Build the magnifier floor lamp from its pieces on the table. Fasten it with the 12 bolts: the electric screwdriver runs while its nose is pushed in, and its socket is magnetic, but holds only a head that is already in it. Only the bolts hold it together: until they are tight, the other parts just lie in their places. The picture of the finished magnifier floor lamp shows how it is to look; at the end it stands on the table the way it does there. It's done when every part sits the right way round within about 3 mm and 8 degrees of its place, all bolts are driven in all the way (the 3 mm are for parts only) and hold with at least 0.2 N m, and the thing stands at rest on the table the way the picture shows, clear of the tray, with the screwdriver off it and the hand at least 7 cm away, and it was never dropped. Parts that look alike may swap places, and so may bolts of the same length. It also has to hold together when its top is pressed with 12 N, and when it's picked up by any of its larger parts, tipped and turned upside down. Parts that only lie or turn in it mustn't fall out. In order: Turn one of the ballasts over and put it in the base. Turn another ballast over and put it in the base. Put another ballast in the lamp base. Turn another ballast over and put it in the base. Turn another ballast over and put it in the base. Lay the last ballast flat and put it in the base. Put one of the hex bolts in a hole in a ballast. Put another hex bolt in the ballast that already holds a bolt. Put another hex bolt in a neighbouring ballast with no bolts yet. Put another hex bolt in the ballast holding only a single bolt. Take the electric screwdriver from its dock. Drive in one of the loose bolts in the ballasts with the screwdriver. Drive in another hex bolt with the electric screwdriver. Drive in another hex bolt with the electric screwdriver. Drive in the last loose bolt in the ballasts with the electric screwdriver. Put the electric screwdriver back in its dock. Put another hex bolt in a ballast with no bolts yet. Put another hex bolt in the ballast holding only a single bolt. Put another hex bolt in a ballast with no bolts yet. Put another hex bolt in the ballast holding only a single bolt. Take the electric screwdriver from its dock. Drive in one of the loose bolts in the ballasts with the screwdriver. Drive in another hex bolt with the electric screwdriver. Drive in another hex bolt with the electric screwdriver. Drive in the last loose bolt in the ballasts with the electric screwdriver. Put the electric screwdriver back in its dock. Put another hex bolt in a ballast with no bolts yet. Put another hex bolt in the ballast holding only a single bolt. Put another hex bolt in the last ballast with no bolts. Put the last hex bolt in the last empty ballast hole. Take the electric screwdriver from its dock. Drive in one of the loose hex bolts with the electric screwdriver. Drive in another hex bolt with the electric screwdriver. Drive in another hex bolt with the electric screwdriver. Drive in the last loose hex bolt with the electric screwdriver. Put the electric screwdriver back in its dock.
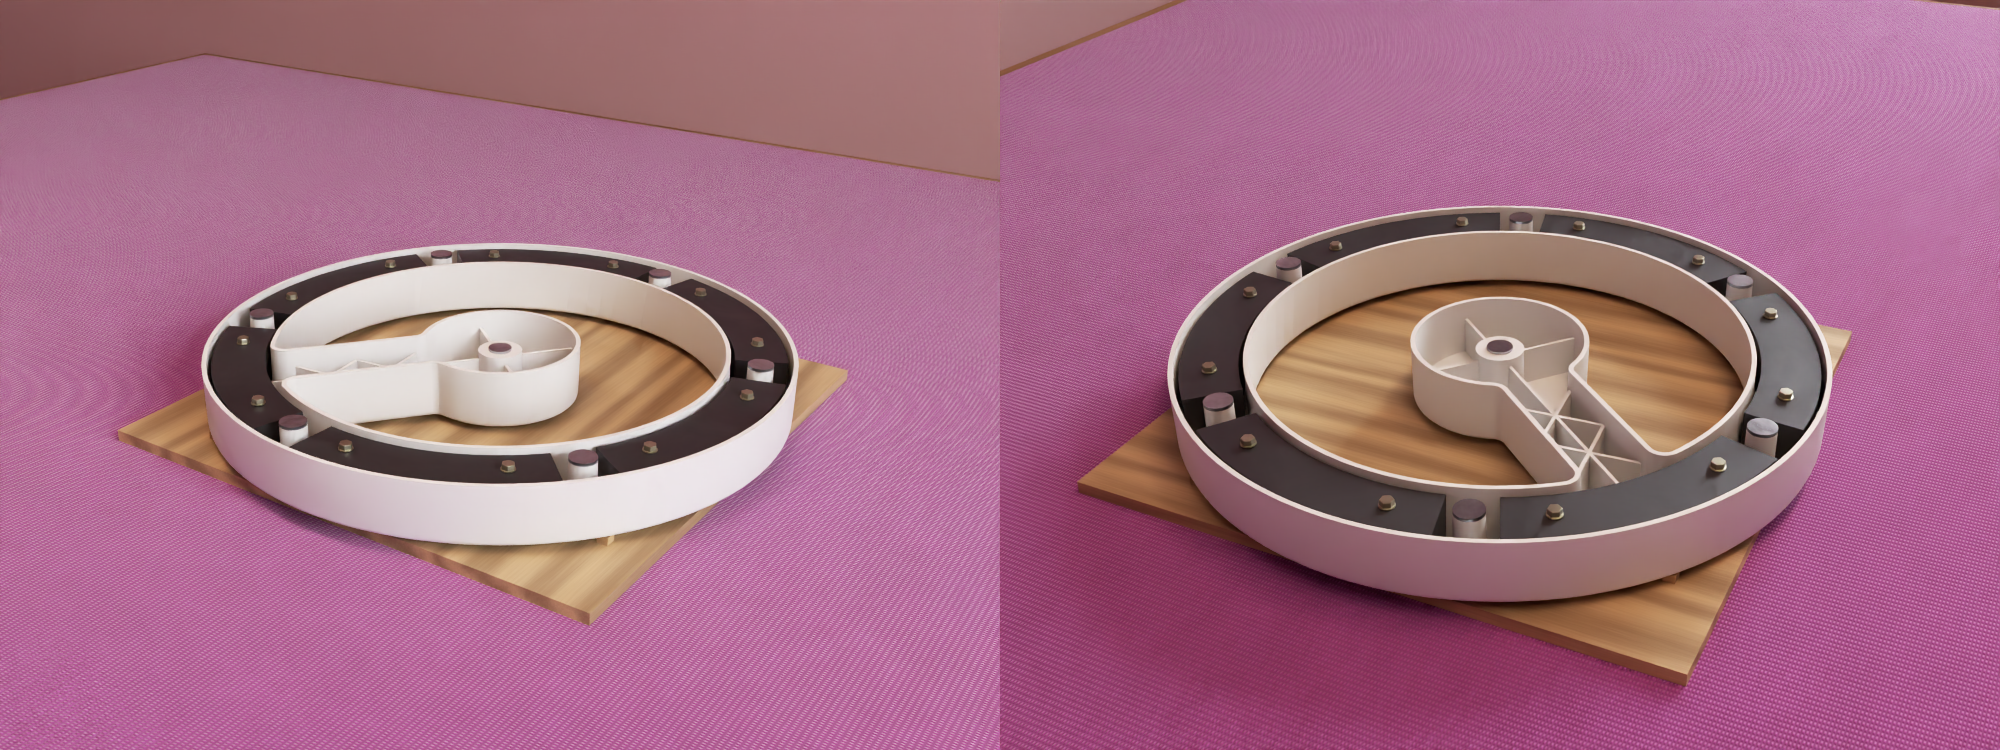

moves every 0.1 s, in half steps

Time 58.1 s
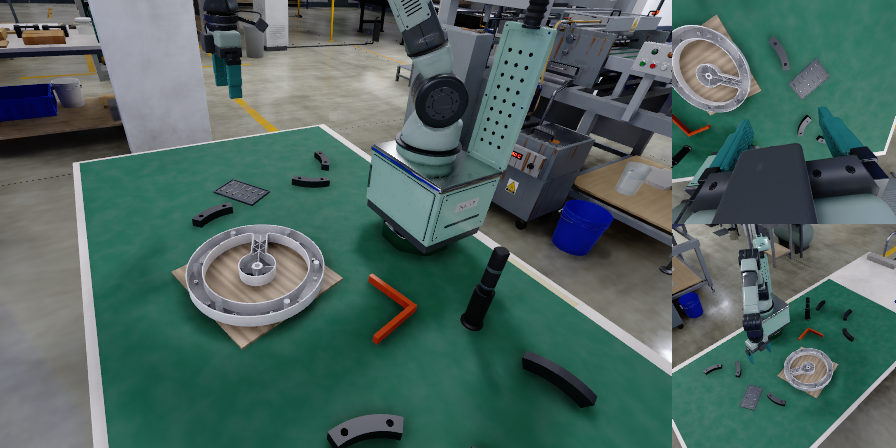C536 R442564474500600500449500586094e518477467

hold
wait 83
R498504499
R496514499500498500500
R491530497500496500494
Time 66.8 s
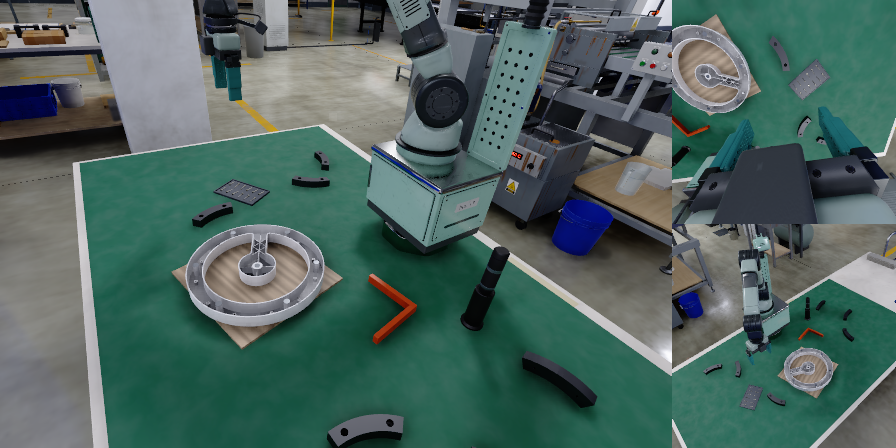C536 R442567474500600500448500585094e518478467

R485548495500494500500
R482566491500492500487
R479582488500488500500
R476592489500488500493
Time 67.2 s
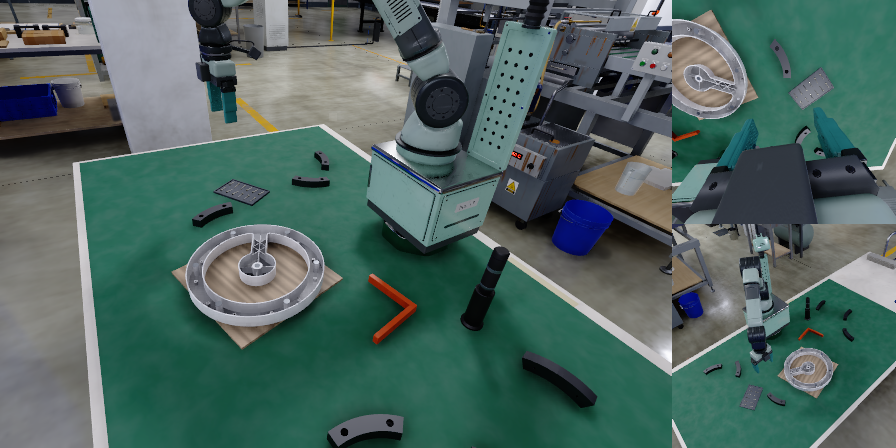C536 R437582472500600500442500581075e510483467

R474594489500488500500
R472596488499488502494
R472598488499488502500
R476598489500488500494
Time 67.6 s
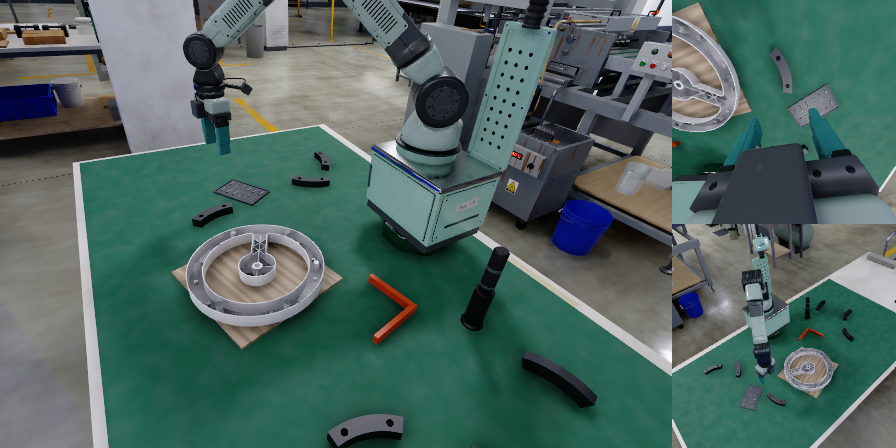C536 R432602469500600500435500576062e498493467

R477598487500488500500
R476596489499488502493
R476596489499488502500
R477586492502490501496
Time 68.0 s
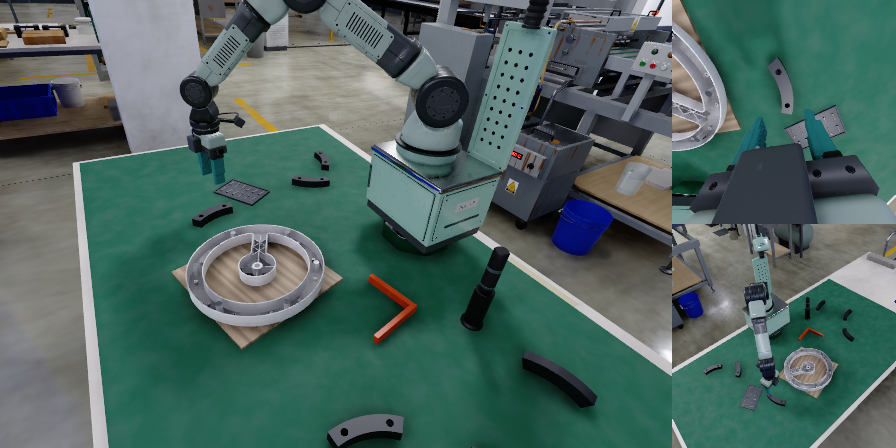C536 R427623467500600500428500570051e488507467

R481572493502492501500
R485558495500494500500
R491538497499496502500
R496520499
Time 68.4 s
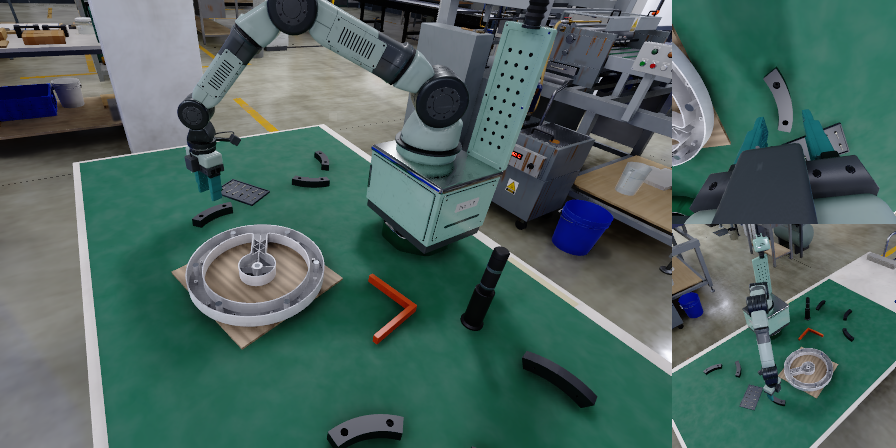C536 R424634466500600500426500567051e482517467

hold
R498502499500500500503
hold
hold
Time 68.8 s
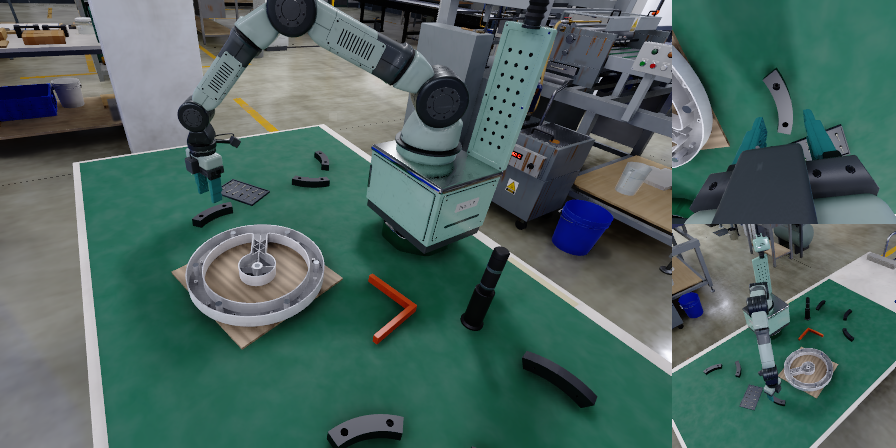C536 R424634466500600500426500567054e482518467

R500498500500500500496
hold
hold
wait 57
R500502500500500500503
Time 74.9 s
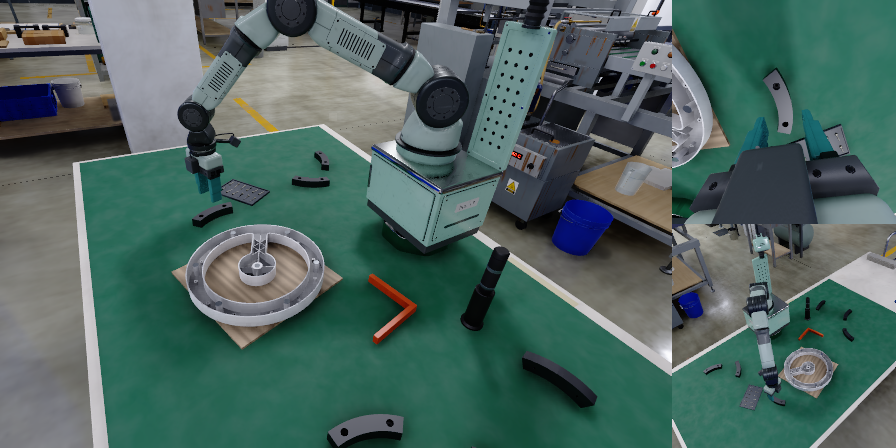C536 R424634466500600500426500567050e482518467

R500508500
R500518500500500500496
R500534500
R500546500500498500495
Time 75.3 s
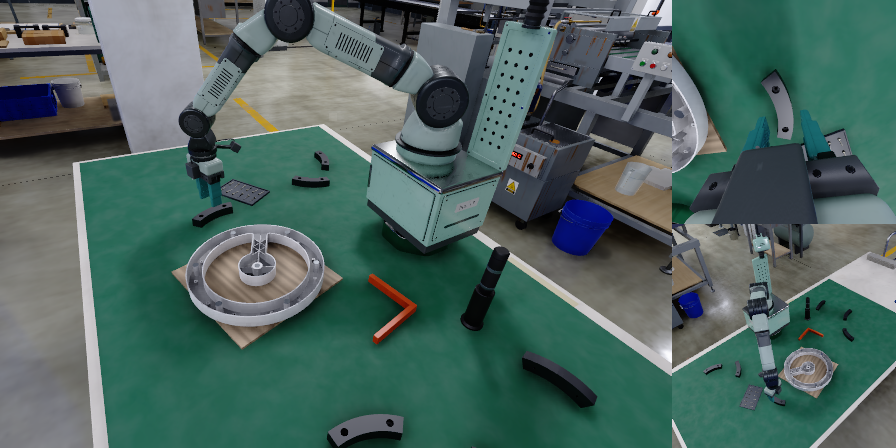C536 R424640466500600500426500567044e481521467

R500546500
R498538499
R498526499
R500514500
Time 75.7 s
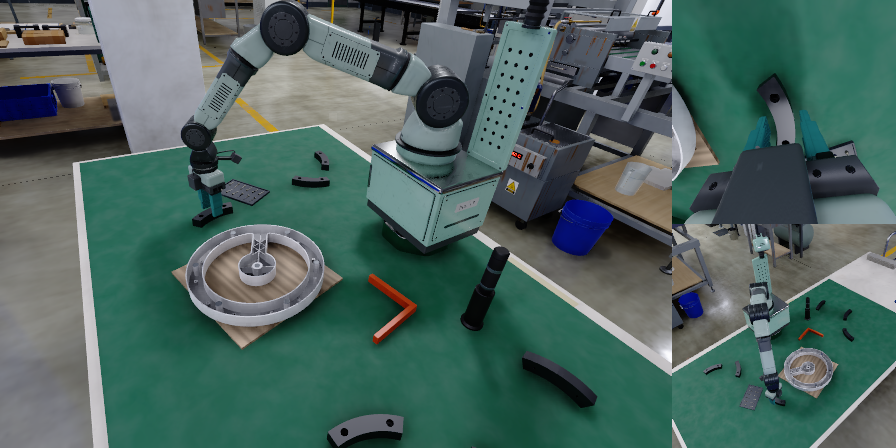C536 R424647466500600500425500566044e478527467

R500504500
hold
R500502500500500500460
R500500500500500500460
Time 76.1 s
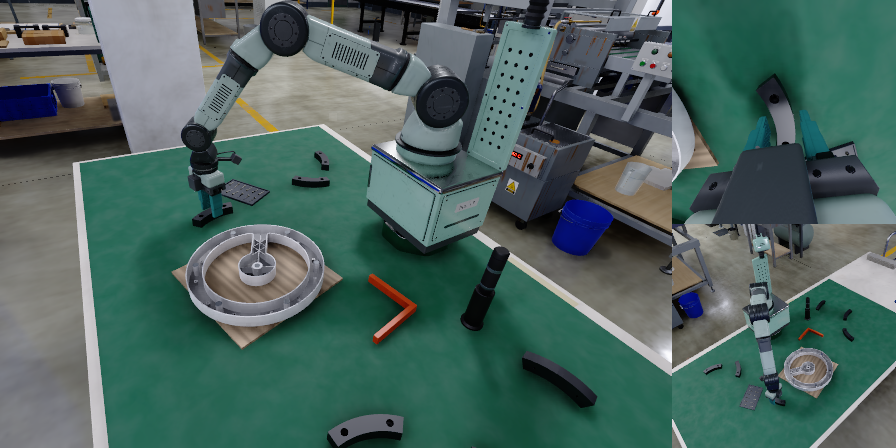C536 R424647466500600500425500566044e478527467

R500500500500500500460
R500500500500500500460
R500500500500500500472
hold
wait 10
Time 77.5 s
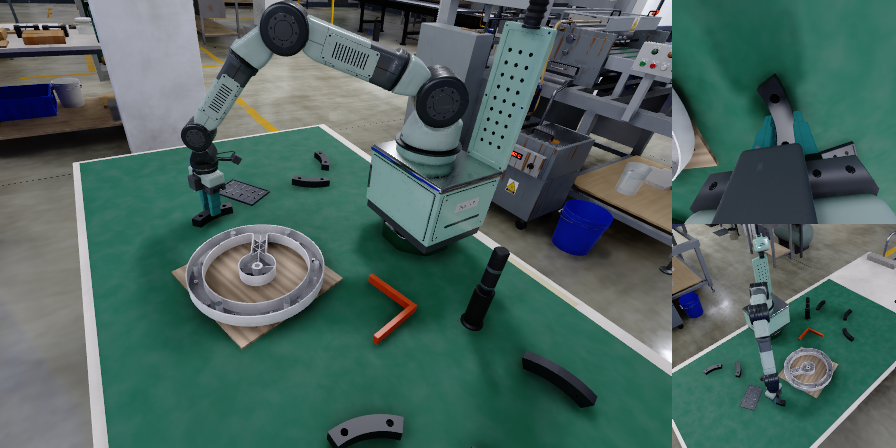C536 R424647466500600500425499566027e478527467

R502494501503500503500
R503488499505498508500
R500480500512496515500
R499476504518496519500
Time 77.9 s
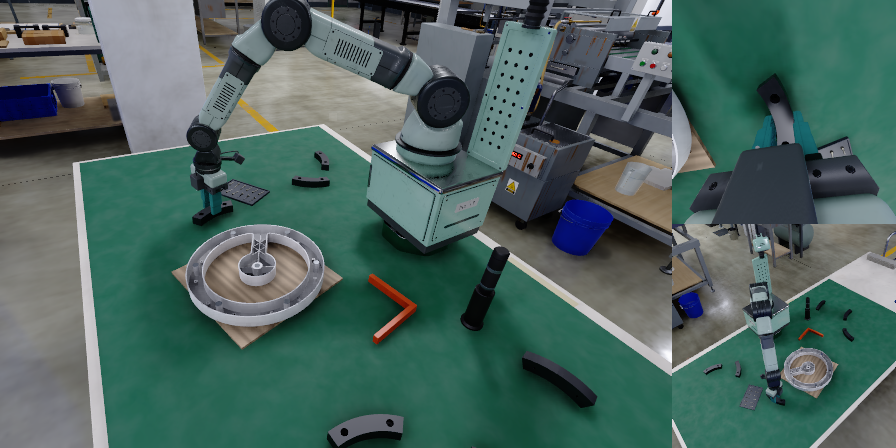C536 R424645466492599507424489564027e479524463

R499478504521494525500
R498482506522490527500
R499486508522488527500
R498490510520488526500
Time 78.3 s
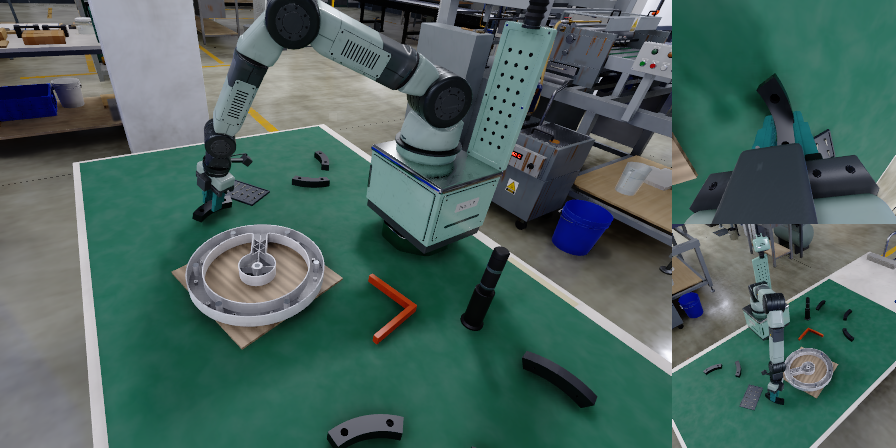C536 R424642467472594520424465555027e483519447

R499492508520488528500
R501492509520490528500
R501494509520490528500
R501494509520490528500
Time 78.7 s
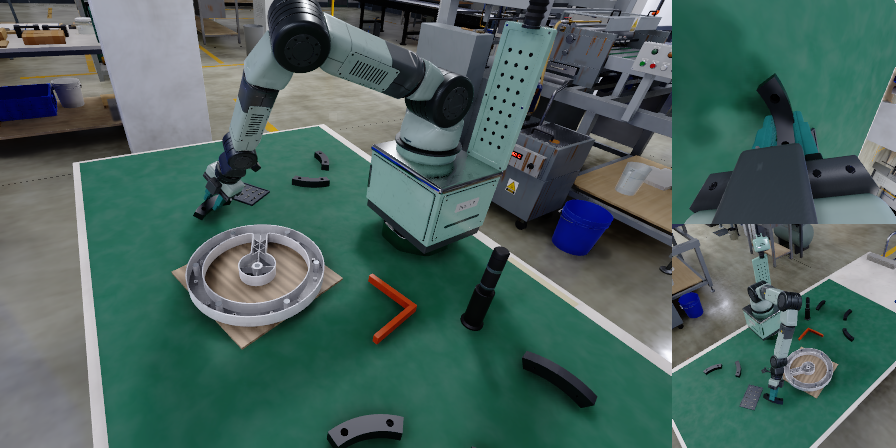C536 R424641469451582529430443543027e487524427

R501494509518488528500
R500494511517488530500
R502496511517490530500
R502498511516490531500
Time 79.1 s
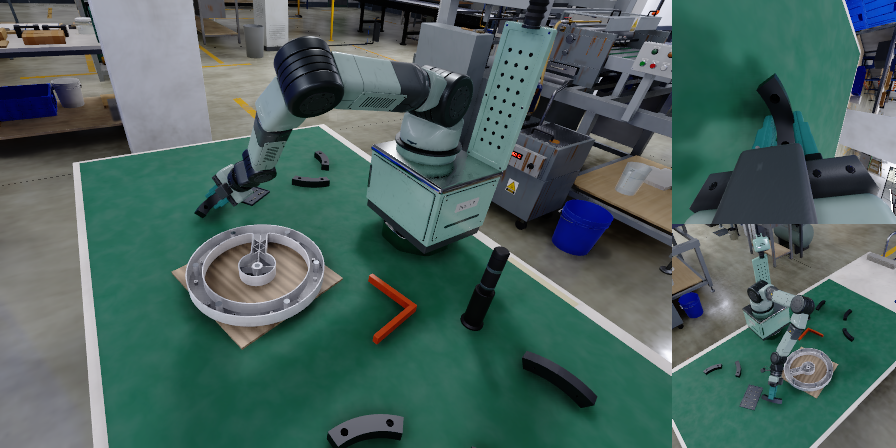C536 R424641471433566533441425530027e493538409

R502498511516488531500
R502498511516488531500
R504502508513492530500
R504506506511494527500
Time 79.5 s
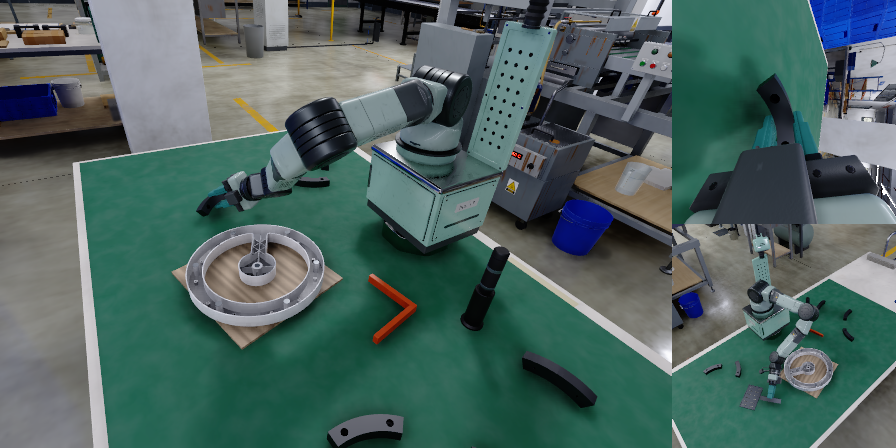C536 R425641473418546533458411518027e499558399

R503510503509496522500
R501512503507498517500
R504510501504500512500
R504506499
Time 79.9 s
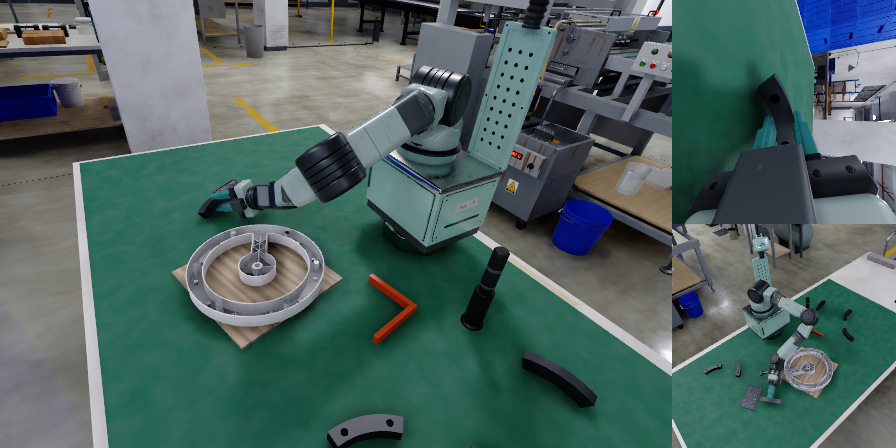C536 R425644473413535534467406513027e504572396

R501500498501500503500
R500500500502500501514
R500500500502500501510
hold
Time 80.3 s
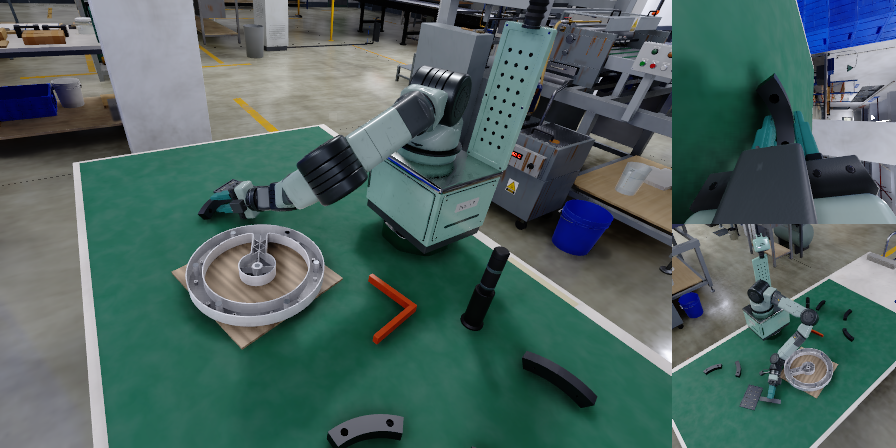C536 R425644473413535534468406512036e505573396

hold
hold
hold
hold
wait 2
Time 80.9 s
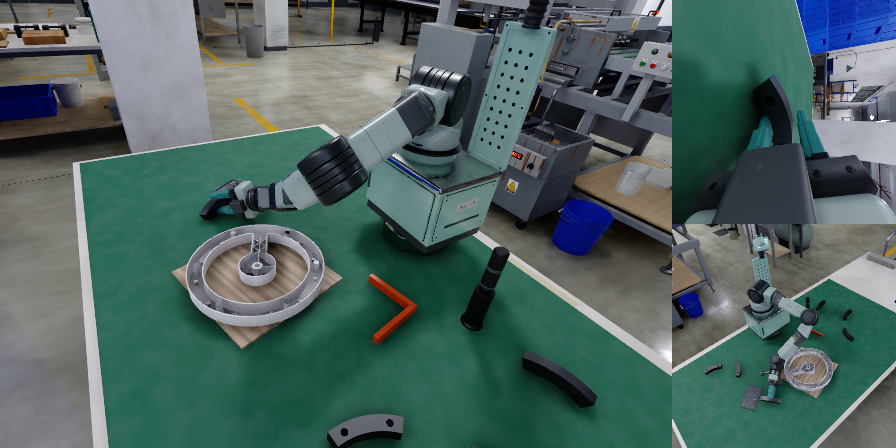C536 R425644473413534534468406512038e505573396

hold
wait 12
R504496499
R524484492498500499500
R540472485498500495500
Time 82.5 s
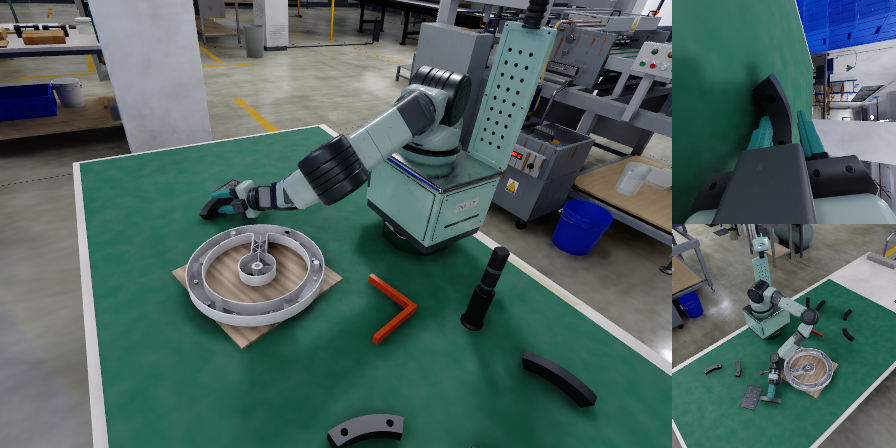C536 R427643473413535534467406513038e506572395

R533468486496500488500
R517472493492500482505
R503482499490500475500
R496490501488500468504
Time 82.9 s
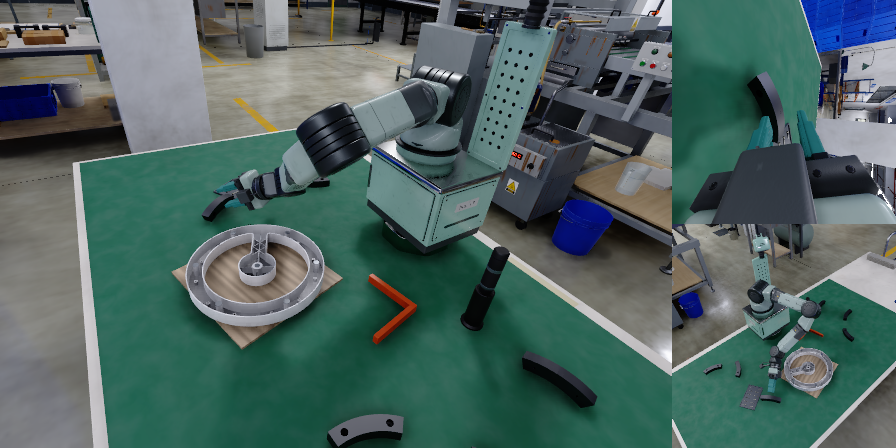C536 R432637471418547532456412517042e504556395

R492496504485500465500
R490498503486500463500
R490500503486500463500
R492498504486500463503
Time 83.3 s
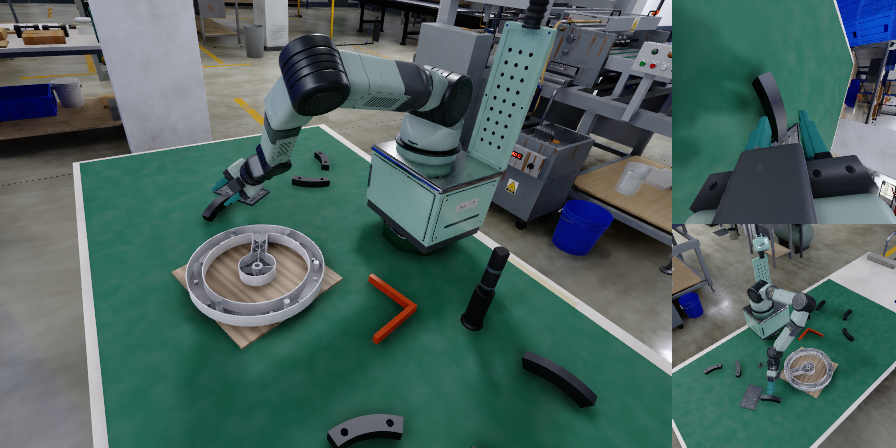C536 R430637471433570526435428525041e494534409

R494498504486500463500
R493498502486498463504
R493500502486500463500
R495500502485500465500
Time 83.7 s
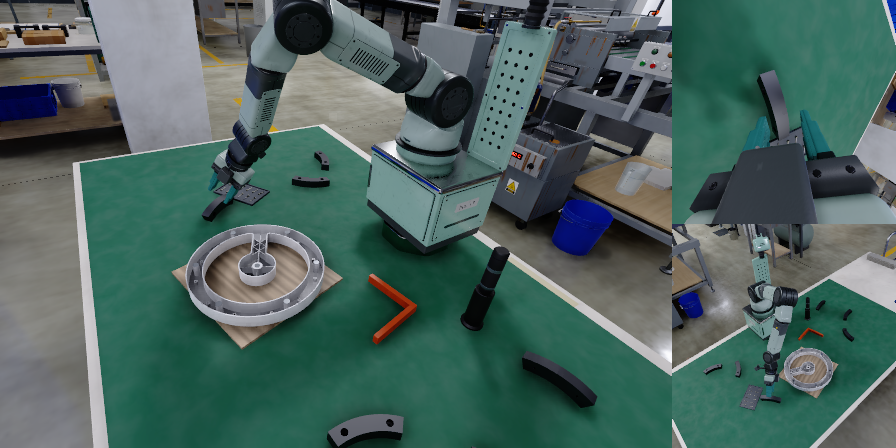C536 R429637472455587518419451532045e488515436

R492496504486500467500
R490494503486500467503e492486686
R493496502485500465500
R496498501485498465500
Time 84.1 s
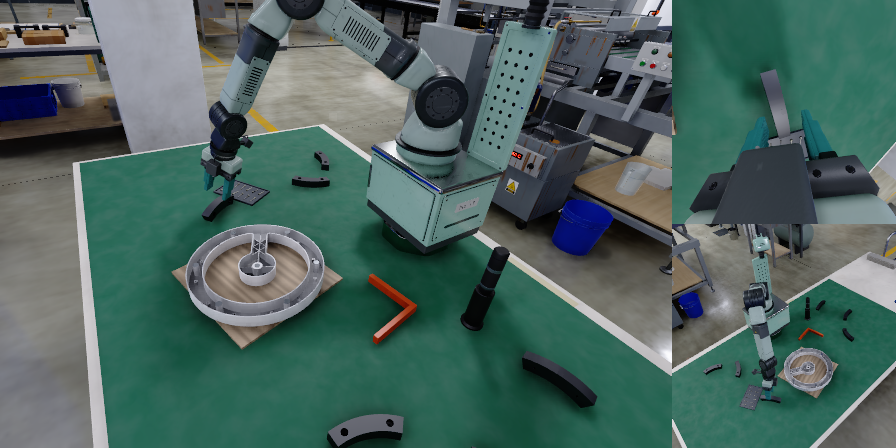C536 R427636473477597510410475535048e486511473

R496500501486500467500
R498500499487500472500
R500500500490500480500
R500502500494500487504
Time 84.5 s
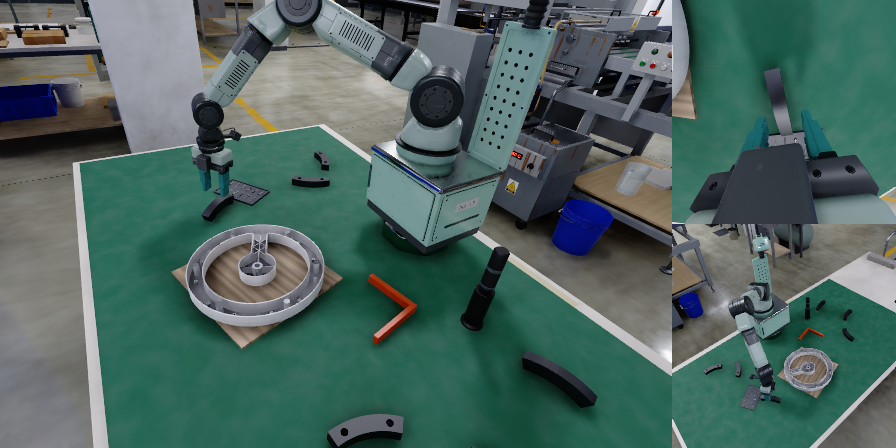C536 R426635474497600501407497536048e484519486

hold
hold
R501500498500500500497
hold
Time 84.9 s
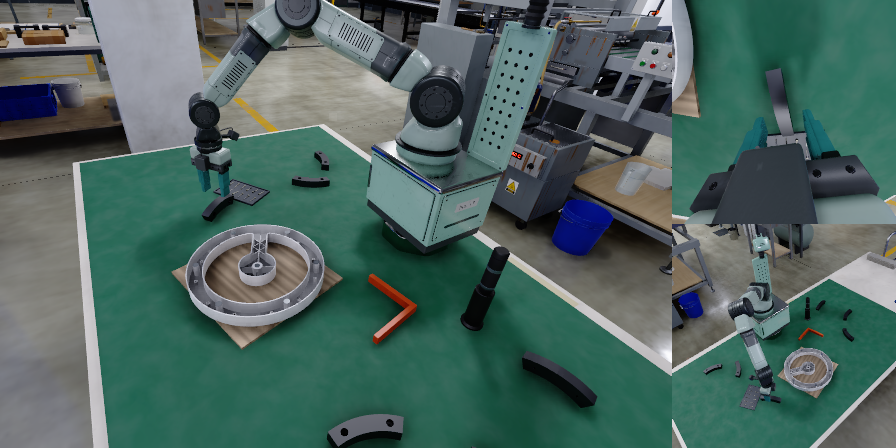C536 R426635473500600500407500536052e484521487

hold
hold
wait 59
R500500500500500500496
R500504500
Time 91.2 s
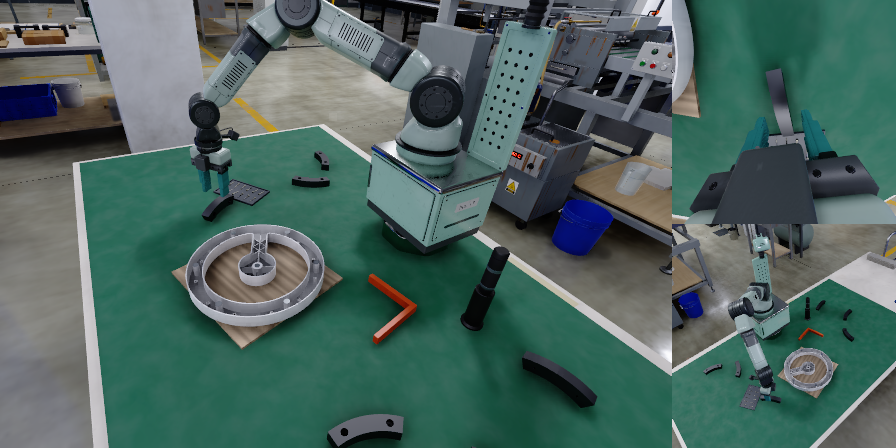C536 R426635473500600500407500536045e484521487

R503512499500498500492
R503522497
R503532497
R503532499
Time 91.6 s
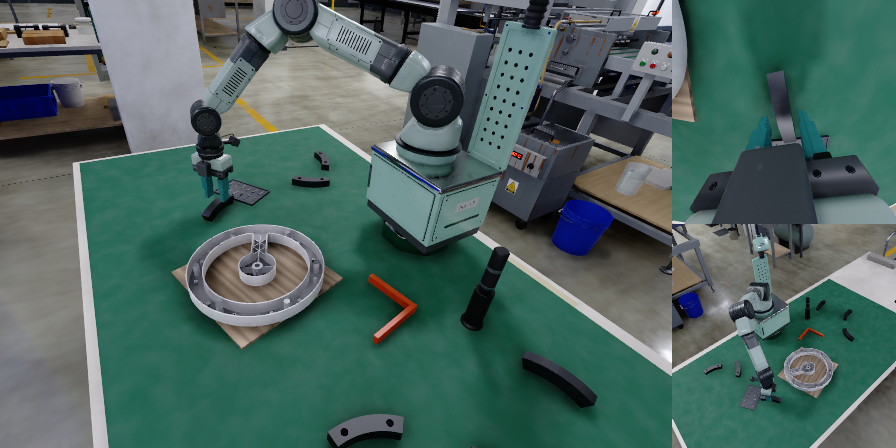C536 R427641473500600500407500536040e483523487

R503528499
R500518500
R500510500500498500503
R500504500
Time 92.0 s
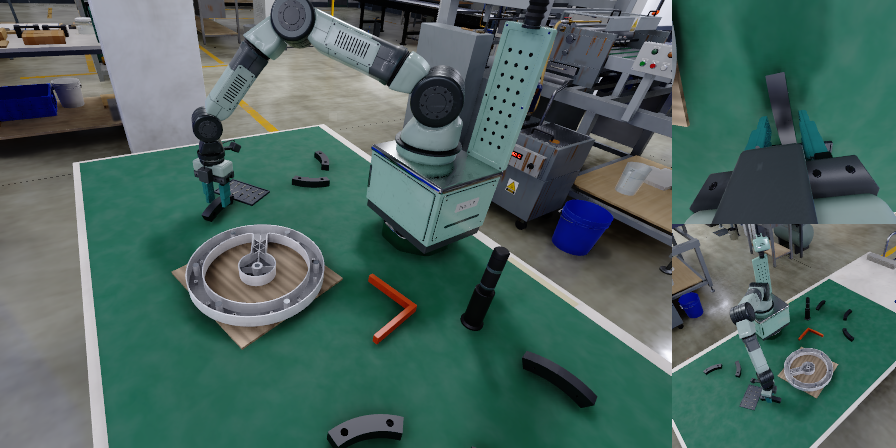C536 R427644473500600500406500535043e481526486

hold
R500500500500500500460
R500500500500500500460
R500500500500500500460
